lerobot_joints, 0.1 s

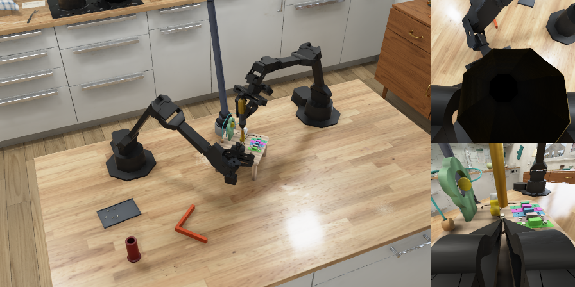R joints 40 35 90 73 89 55, 270 -41 117, -73 64 -25, 66 75 -2, 2. L joints 67 23 53 1 77 -3, 270 -45 273, 16 -43 -89, -94 -34 0, 28. Camera 1589 -671 1310, -73 28 -63, 37 93 -1
{"right_j1.pos": 39.8, "right_j2.pos": 35.1, "right_j3.pos": 89.9, "right_j4.pos": 73.2, "right_j5.pos": 89.2, "right_j6.pos": 55.3, "right_grip.pos": 3, "left_j1.pos": 67.3, "left_j2.pos": 23.1, "left_j3.pos": 52.6, "left_j4.pos": 1.2, "left_j5.pos": 77.0, "left_j6.pos": -3.0, "left_grip.pos": 42}

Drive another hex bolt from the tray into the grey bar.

{"right_j1.pos": 39.8, "right_j2.pos": 35.1, "right_j3.pos": 89.9, "right_j4.pos": 73.2, "right_j5.pos": 89.2, "right_j6.pos": 55.3, "right_grip.pos": 0, "left_j1.pos": 67.4, "left_j2.pos": 23.9, "left_j3.pos": 51.4, "left_j4.pos": 1.2, "left_j5.pos": 77.0, "left_j6.pos": -2.9, "left_grip.pos": 34}
